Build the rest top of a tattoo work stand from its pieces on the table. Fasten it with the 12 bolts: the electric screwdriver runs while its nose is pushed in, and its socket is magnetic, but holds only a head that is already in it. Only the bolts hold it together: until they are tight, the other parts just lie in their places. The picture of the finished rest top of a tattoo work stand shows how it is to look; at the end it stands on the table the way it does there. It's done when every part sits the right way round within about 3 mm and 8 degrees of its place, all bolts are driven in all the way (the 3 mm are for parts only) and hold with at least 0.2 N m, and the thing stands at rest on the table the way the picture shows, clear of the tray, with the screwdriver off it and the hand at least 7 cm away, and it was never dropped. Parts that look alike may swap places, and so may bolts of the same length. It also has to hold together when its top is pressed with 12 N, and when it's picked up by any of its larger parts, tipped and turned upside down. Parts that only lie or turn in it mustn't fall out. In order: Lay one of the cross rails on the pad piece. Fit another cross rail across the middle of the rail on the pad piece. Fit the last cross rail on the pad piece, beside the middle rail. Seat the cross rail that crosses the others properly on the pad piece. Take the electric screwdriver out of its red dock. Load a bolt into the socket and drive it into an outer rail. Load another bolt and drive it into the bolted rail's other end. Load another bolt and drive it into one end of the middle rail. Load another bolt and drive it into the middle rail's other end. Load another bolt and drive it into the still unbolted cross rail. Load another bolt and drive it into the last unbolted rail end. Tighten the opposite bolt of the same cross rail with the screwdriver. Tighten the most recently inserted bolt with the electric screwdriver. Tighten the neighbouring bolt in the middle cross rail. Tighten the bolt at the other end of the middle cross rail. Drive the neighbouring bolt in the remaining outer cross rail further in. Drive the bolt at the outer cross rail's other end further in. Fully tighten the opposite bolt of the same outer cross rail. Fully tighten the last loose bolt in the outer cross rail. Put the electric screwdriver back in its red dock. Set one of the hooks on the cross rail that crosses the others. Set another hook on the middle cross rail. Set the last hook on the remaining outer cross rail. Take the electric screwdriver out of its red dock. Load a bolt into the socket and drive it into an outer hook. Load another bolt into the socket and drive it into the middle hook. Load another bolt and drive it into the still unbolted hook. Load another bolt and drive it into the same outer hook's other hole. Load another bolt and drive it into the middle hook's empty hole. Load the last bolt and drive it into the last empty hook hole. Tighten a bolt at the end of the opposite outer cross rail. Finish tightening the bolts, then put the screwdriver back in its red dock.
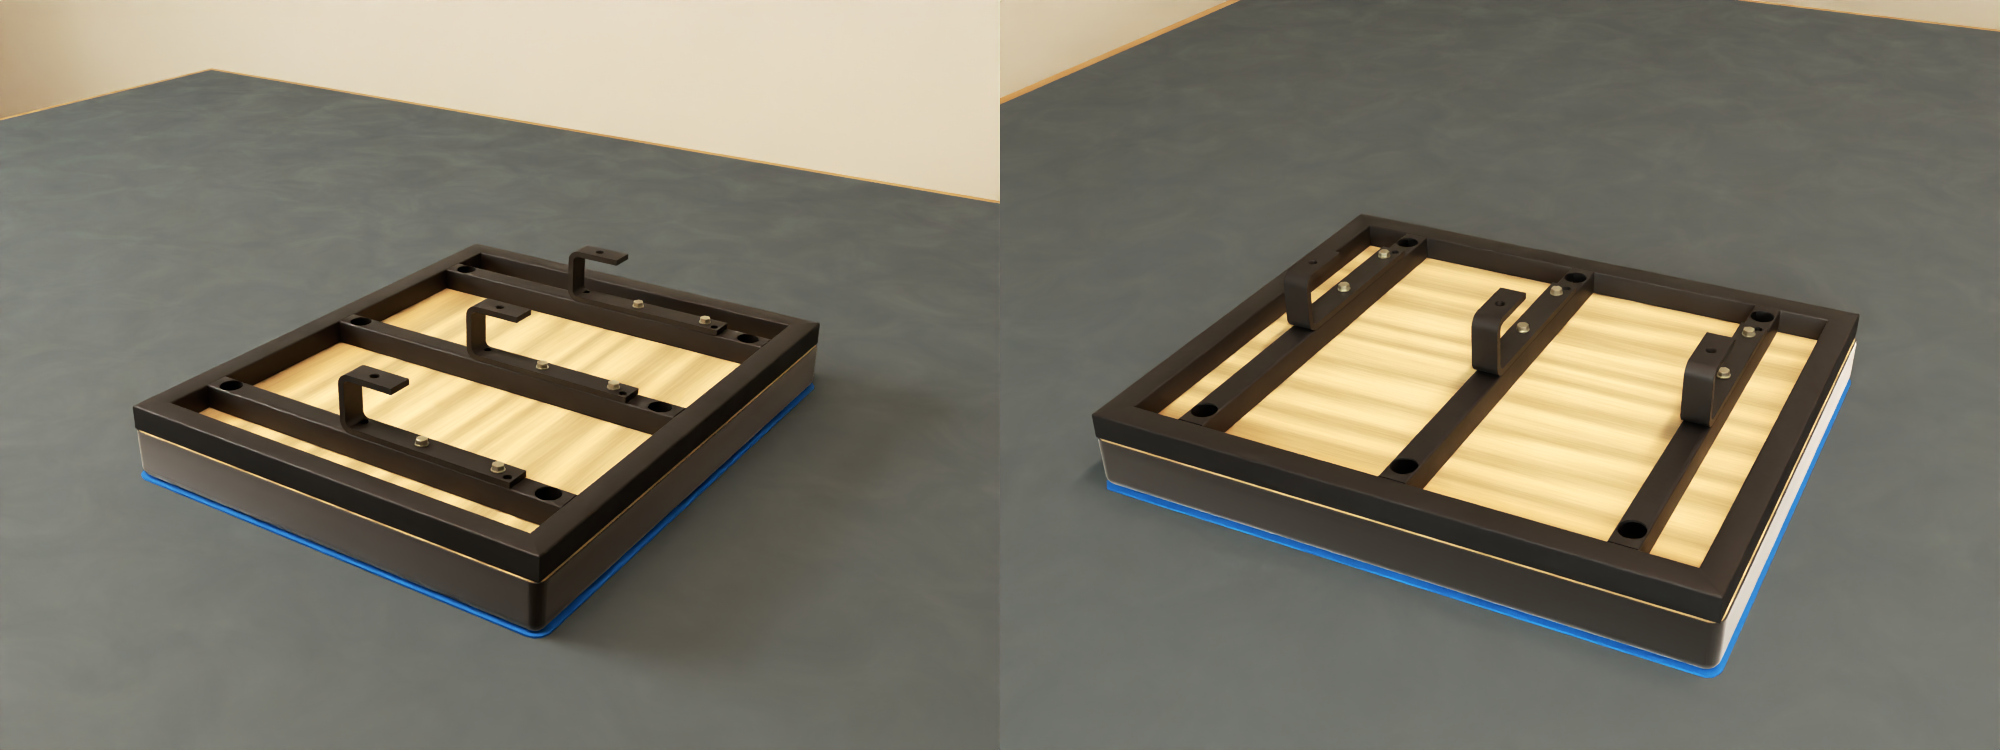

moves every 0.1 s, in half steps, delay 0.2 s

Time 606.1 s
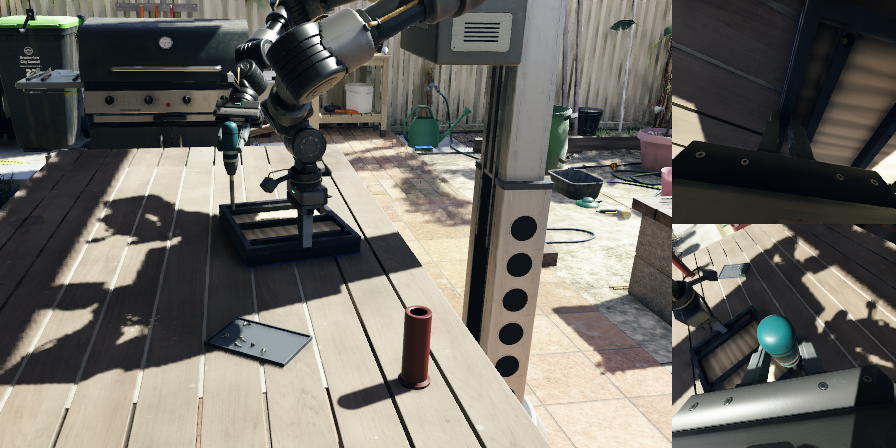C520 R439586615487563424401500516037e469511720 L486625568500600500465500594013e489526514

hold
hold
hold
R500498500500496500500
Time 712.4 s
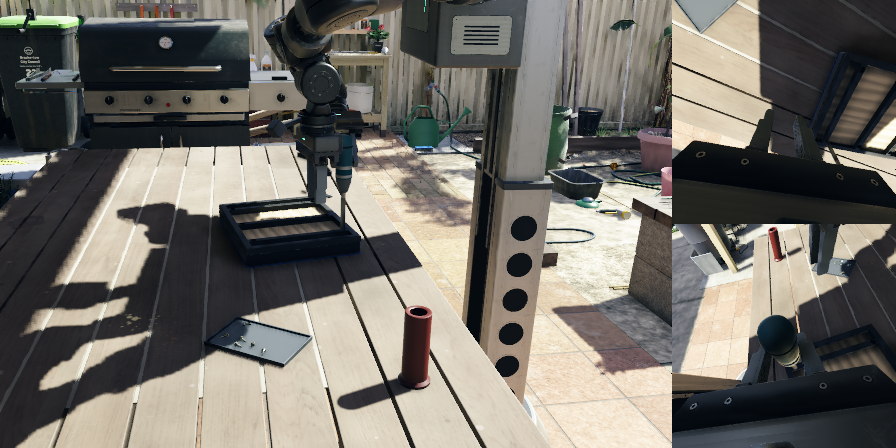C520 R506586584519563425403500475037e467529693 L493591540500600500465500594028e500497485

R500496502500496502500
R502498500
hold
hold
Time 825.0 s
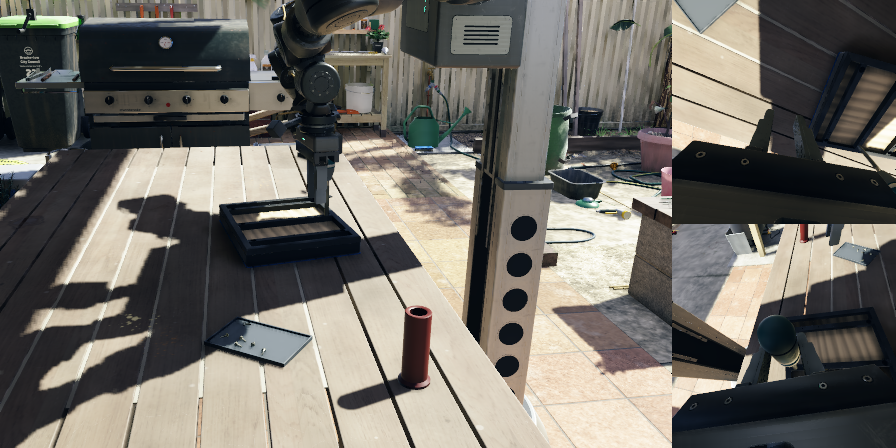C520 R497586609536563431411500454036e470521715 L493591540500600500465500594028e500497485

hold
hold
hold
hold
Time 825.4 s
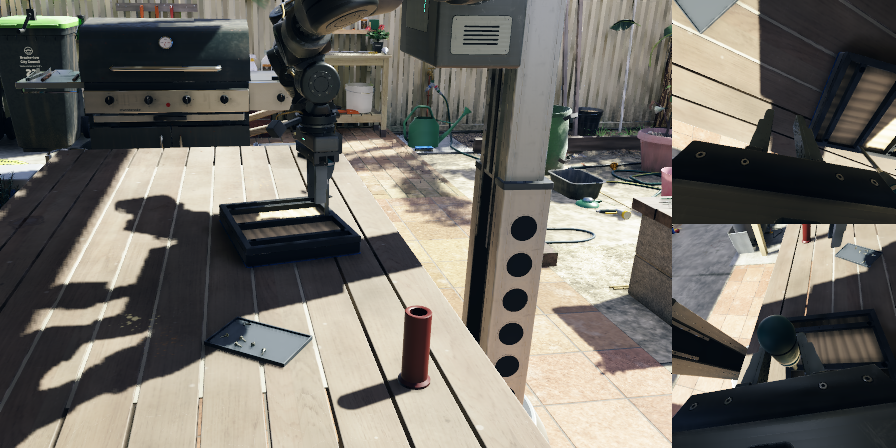C520 R497585609537563432412500452036e469520715 L493591540500600500465500594028e500497485

R500498500
hold
R500500500
R500510500
R500516500
R500504500498502500500
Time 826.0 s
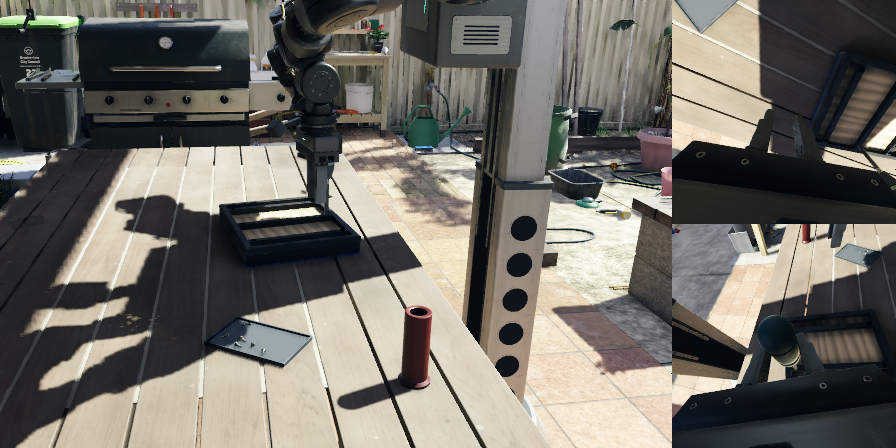C520 R497586609537563432412500452036e469520715 L493591540500600500465500594028e500497485

R500488502
R500500500500500500500
hold
hold
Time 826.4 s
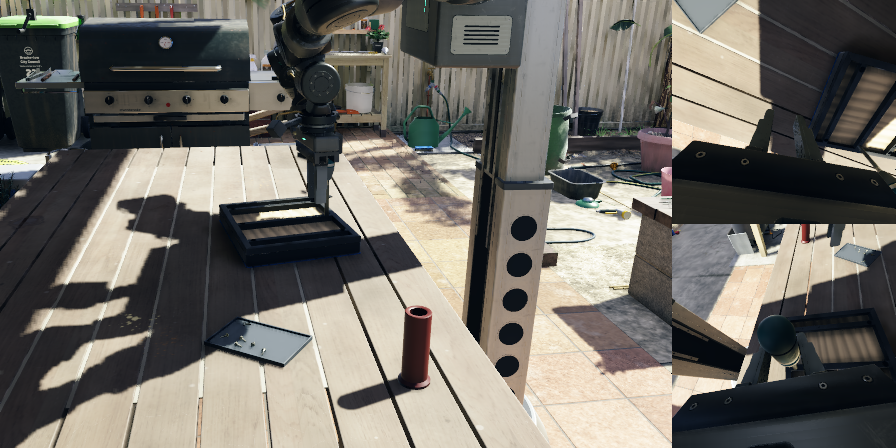C520 R497586609537563431412500453036e470521715 L493591540500600500465500594028e500497485

hold
hold
hold
R500500500
R500494500
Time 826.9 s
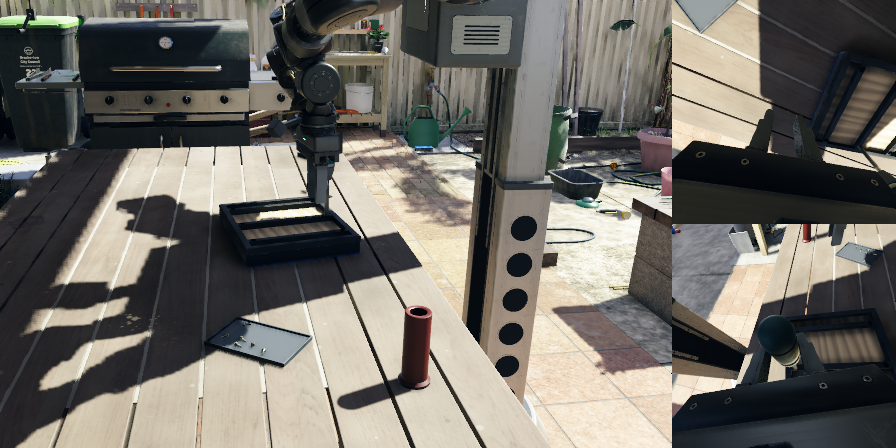C520 R497586609538563432412500452036e469521715 L493591540500600500465500594028e500497485

R500490500
hold
R500492500
hold
hold
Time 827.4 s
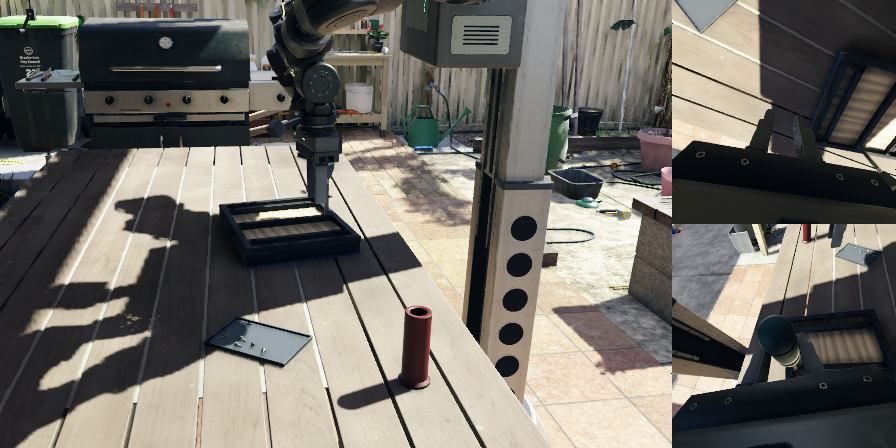C520 R497585609538563432412500452036e469520715 L493591540500600500465500594028e500497485

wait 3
R500496500
R500492500500502500500
R500490500
hold
hold
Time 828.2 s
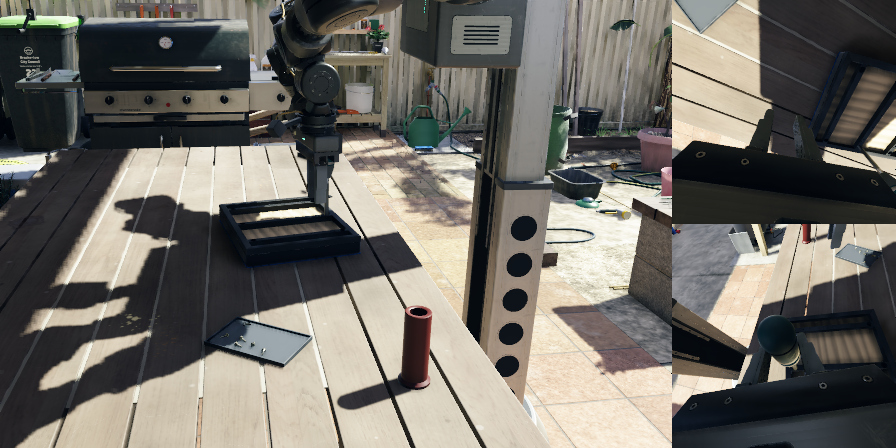C520 R497584608537563432412500453036e469520715 L493591540500600500465500594028e500497485

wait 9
R500496500
R500492500
R500486500
R504476494500502500500
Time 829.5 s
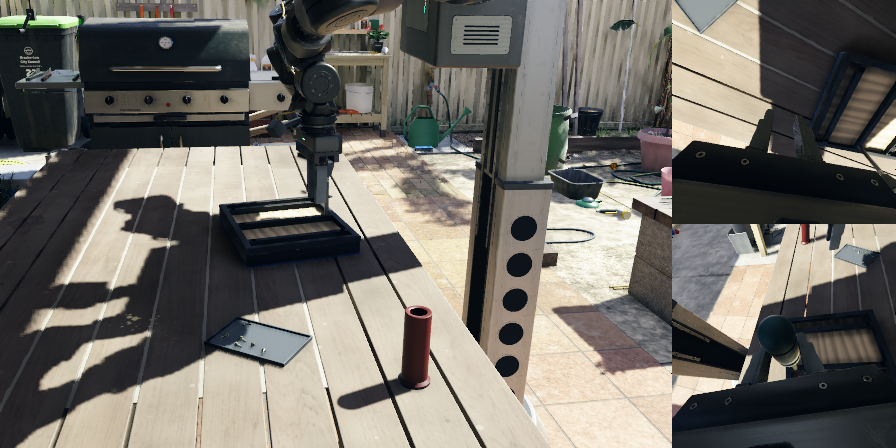C520 R497584608537563432412500453036e469519715 L493591540500600500465500594028e500497485

R507470483500506500500
R515472459500512500500
R524480434500520500500
R532490414500526500500
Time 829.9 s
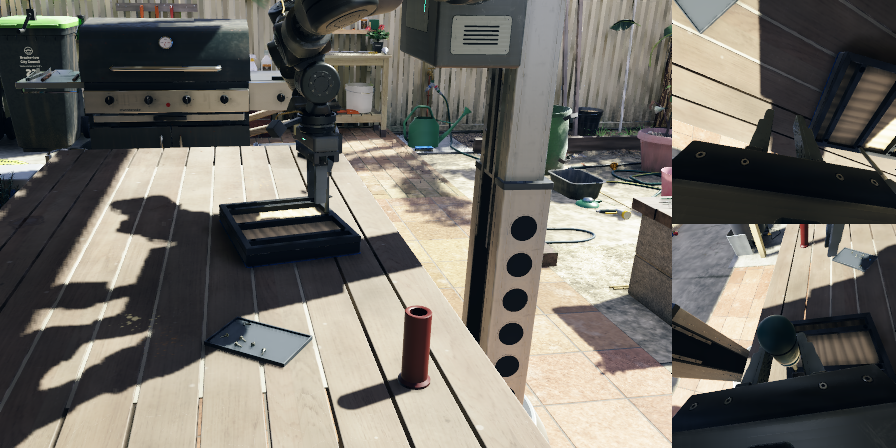C520 R498580606535563431411500455036e468518713 L493591540500600500465500594028e500497485

R534496409498528500500e494540418
R531502420498526500500
R524508440498520500500
R516512467498512500500
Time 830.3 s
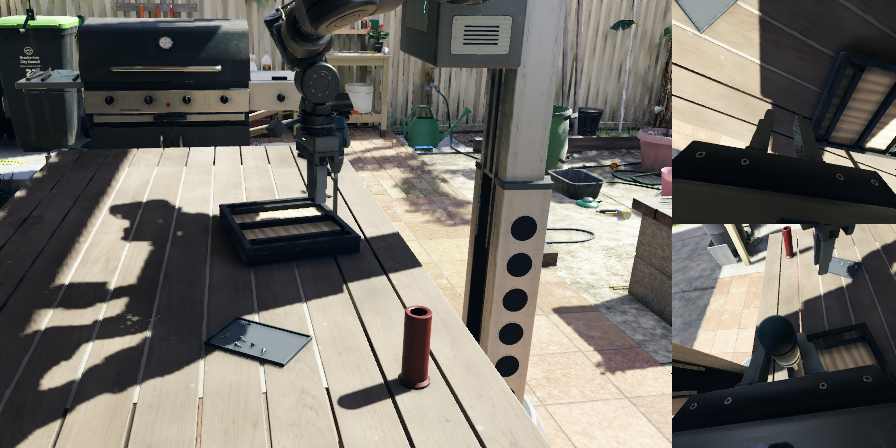C520 R503578592525563426405500468036e466524702 L493591540500600500465500594028e500497485

R507512487
R502506498500502500500
hold
hold
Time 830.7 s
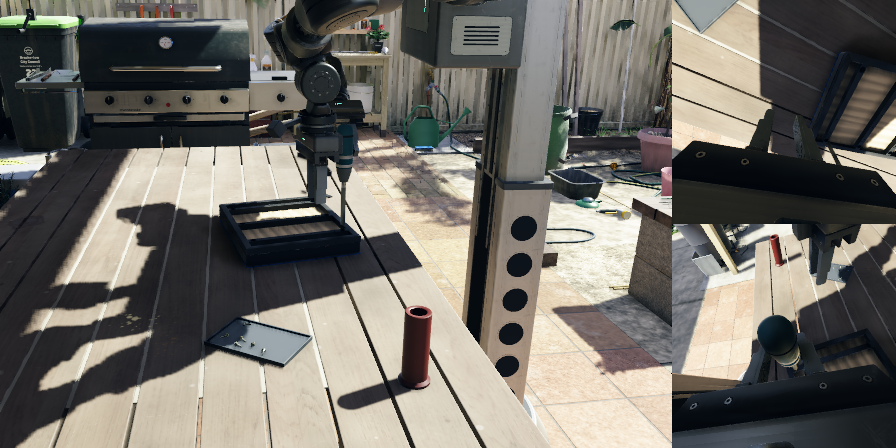C520 R506580583517563424403500478036e468530694 L493591540500600500465500594028e500497485

hold
hold
hold
hold
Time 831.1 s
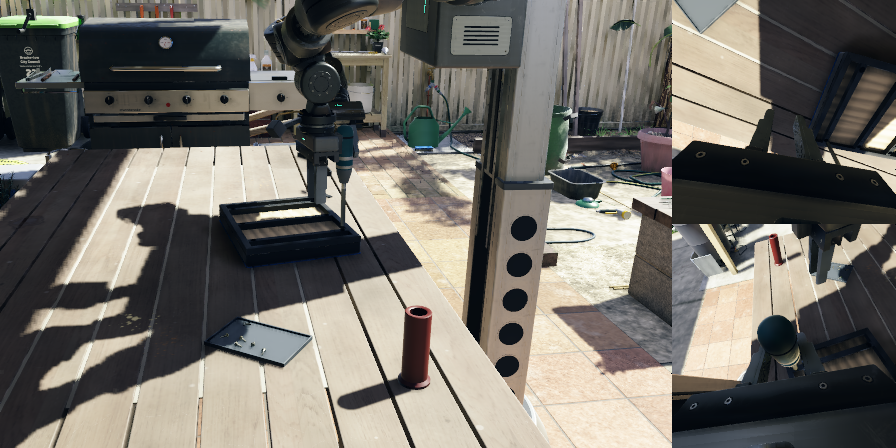C520 R506580583517563424402500478036e468530694 L493591540500600500465500594028e500497485

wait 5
R500502502
R500508502
R500512502
R502510500
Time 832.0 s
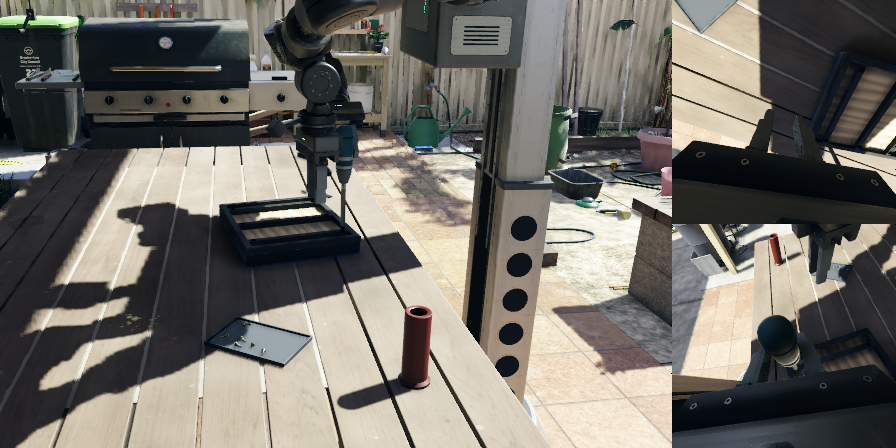C520 R506581583517563424402500478036e468530694 L493591540500600500465500594028e500497485

R502508500
R502508500
R500506502
hold
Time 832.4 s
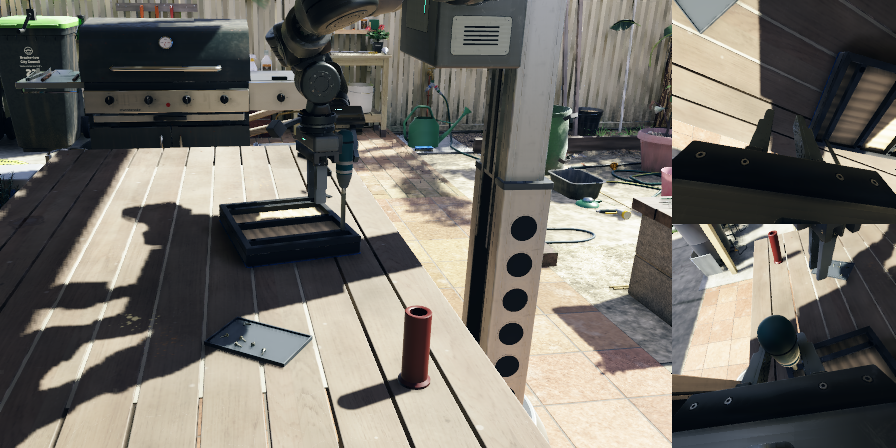C520 R506583583517563424402500478036e469532694 L493591540500600500465500594028e500497485

hold
hold
hold
hold
hold
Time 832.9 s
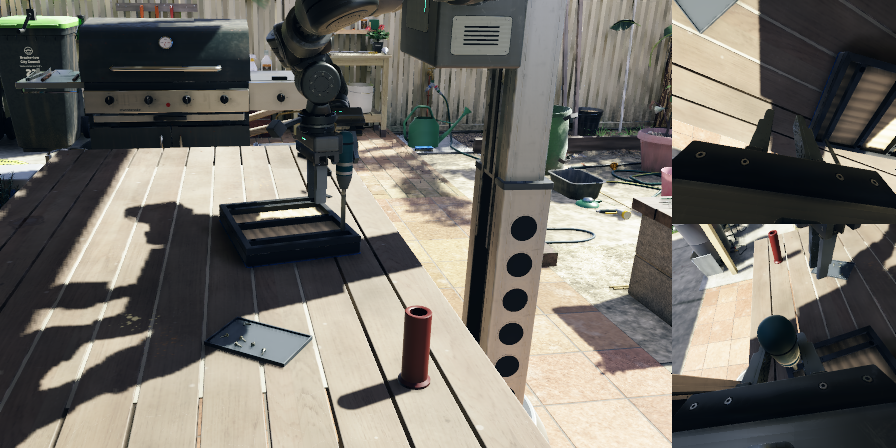C520 R506584583517563424402500478036e469533694 L493591540500600500465500594028e500497485

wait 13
R502502500
R500500500
R500500498
R498500500
R498500502
hold
R500500504
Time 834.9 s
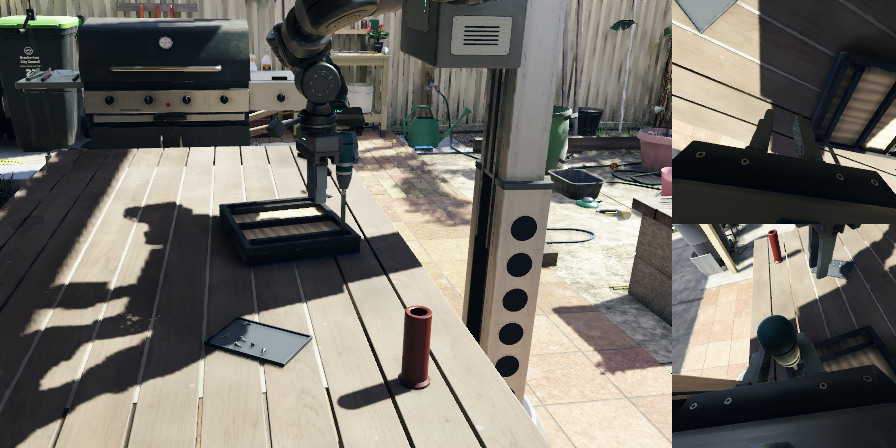C520 R506584583517563424402500478036e469532694 L493591540500600500465500594028e500497485

hold
R504500502
R506500500
R506500498
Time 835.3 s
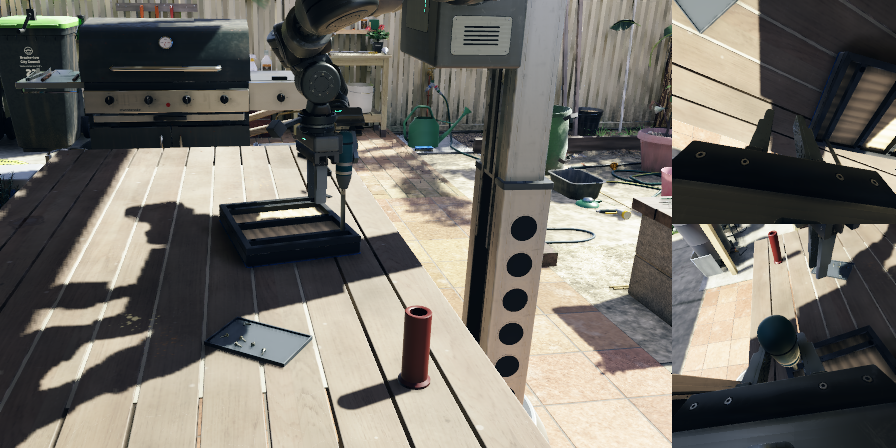C520 R506584584517562424402500478036e469533695 L493591540500600500465500594028e500497485

hold
R502500498
R500500498
R500500496
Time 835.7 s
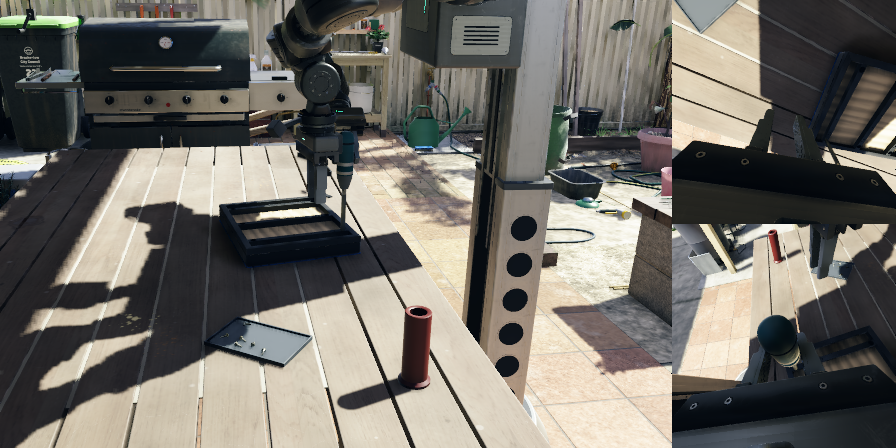C520 R507584583516563424402499478036e469533694 L493591540500600500465500594028e500497485

hold
R498500498
hold
R500498500
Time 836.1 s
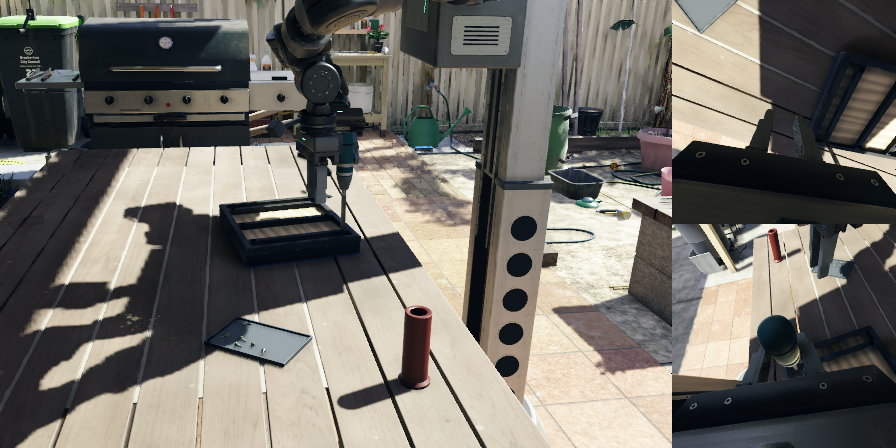C520 R506584583517563424402500478036e469533693 L493591540500600500465500594028e500497485

hold
R502500500
R500500500
R500502500500500500500
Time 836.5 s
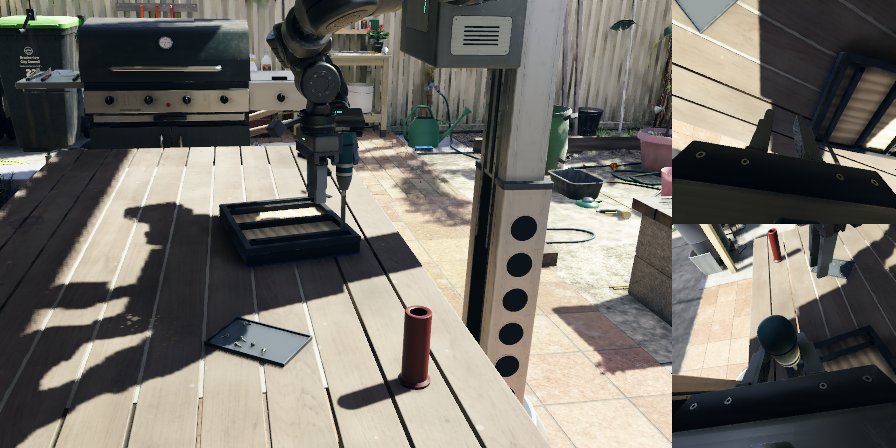C520 R506584583517563424402500478036e469533694 L493591540500600500465500594028e500497485

R500502500
R502502500502500502500
R500502500
R500502500502500502500
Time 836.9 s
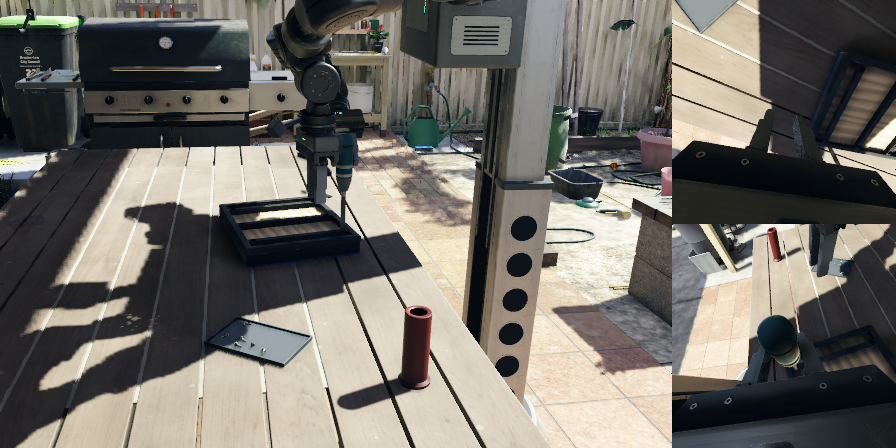C520 R506585583517564425402500478036e469533693 L493591540500600500465500594028e500497485

R500502502
R500504502
R500504502502500500500
hold
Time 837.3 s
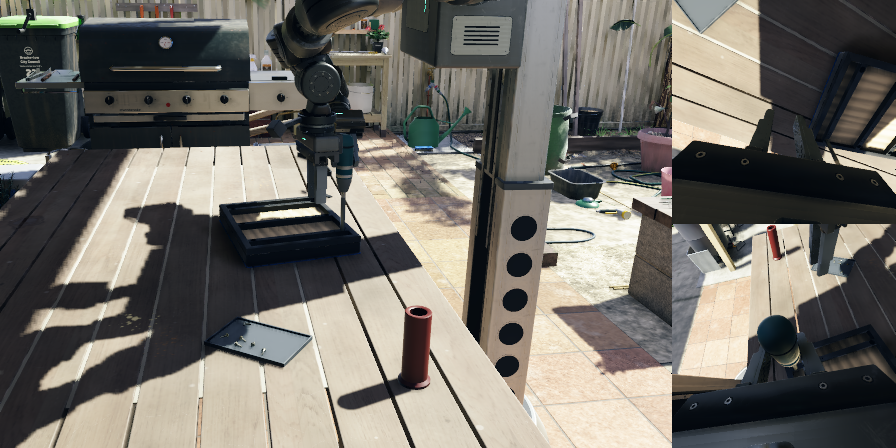C520 R506585583516564425402499478036e469533693 L493591540500600500465500594028e500497485

hold
R500502502
hold
R500498502500500500500
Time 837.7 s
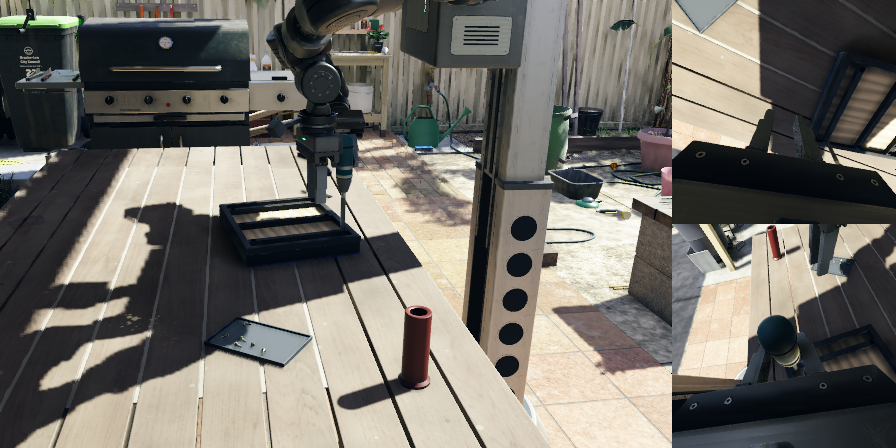C520 R506585583516564425402499478036e469533693 L493591540500600500465500594028e500497485

hold
hold
hold
hold
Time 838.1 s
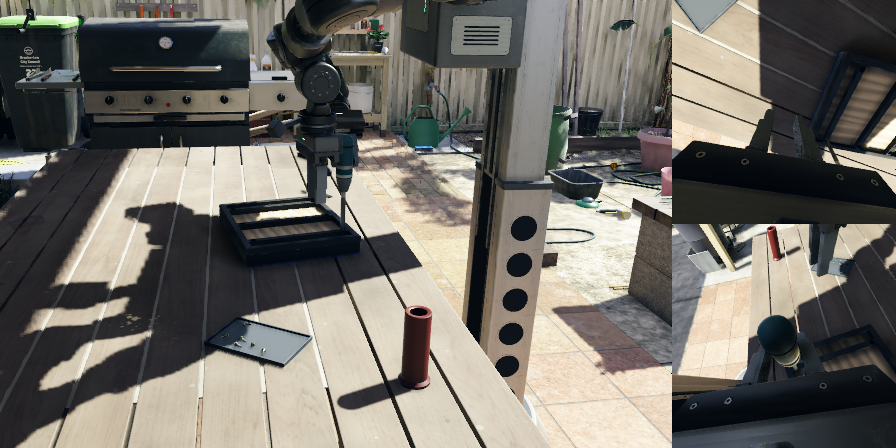C520 R506585583516564425402499478036e469533693 L493591540500600500465500594028e500497485

hold
R500500500
R500502500
R500504500
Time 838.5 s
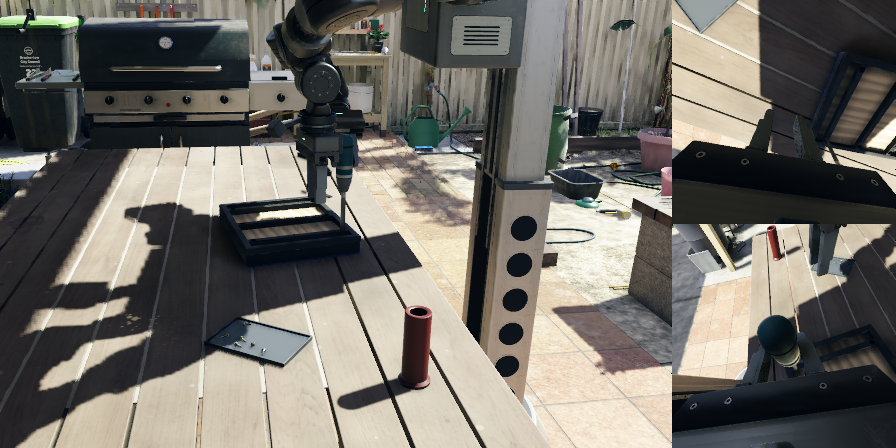C520 R506585583516564425402499478036e469533693 L493591540500600500465500594028e500497485

hold
hold
R500504500
hold
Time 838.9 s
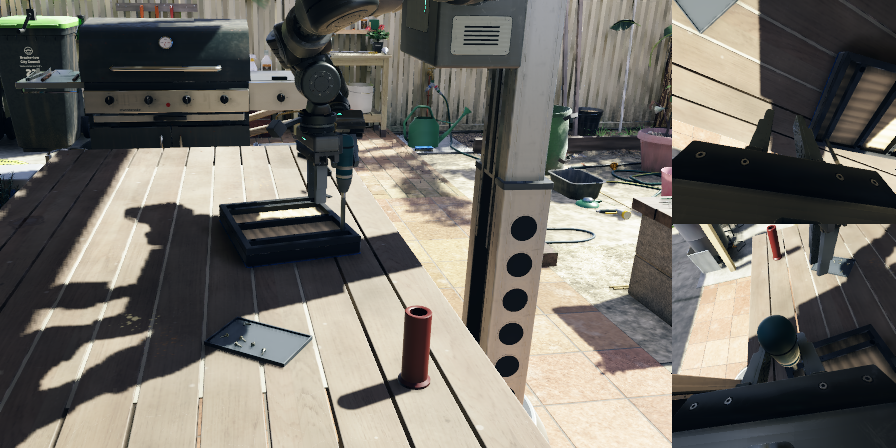C520 R506585583517564425402499478036e469533693 L493591540500600500465500594028e500497485

hold
hold
hold
hold
